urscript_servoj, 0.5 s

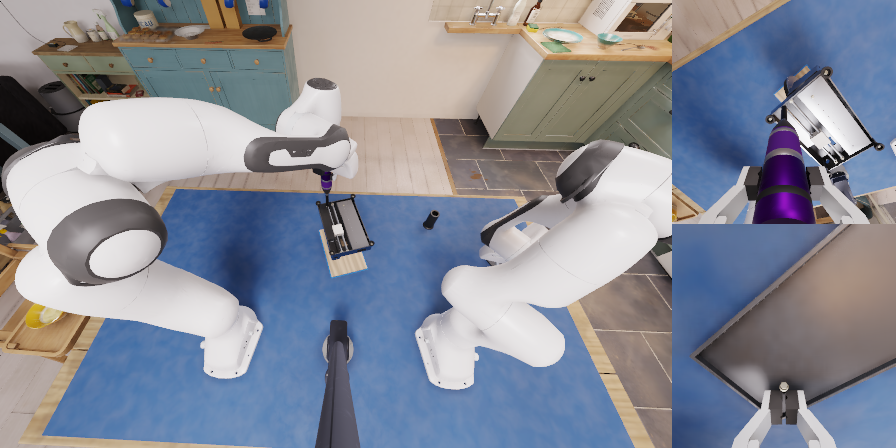R joints -43 21 -2 155 7 5 -38, 330 -640 17, 0 0 -100, -22 -98 0, 3. L joints 20 -8 16 125 2 62 11, 468 56 352, 2 0 -100, -42 -91 -1, 37. Camera -89 3 901, 55 2 -83, 4 -100 0
servoj([-0.7521, 0.3600, -0.0268, 2.7042, 0.1179, 0.0802, -0.6644]) # right
rq_move(247) # right
servoj([0.3536, -0.1411, 0.2802, 2.1771, 0.0265, 1.0890, 0.1864]) # left
rq_move(138) # left

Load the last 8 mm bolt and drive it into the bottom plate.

servoj([-0.9494, 0.1392, 0.2252, 2.7464, 0.3057, 0.3594, -0.9801]) # right
rq_move(236) # right
servoj([0.3697, -0.1276, 0.3052, 1.9894, 0.0265, 1.2634, 0.2323]) # left
rq_move(255) # left
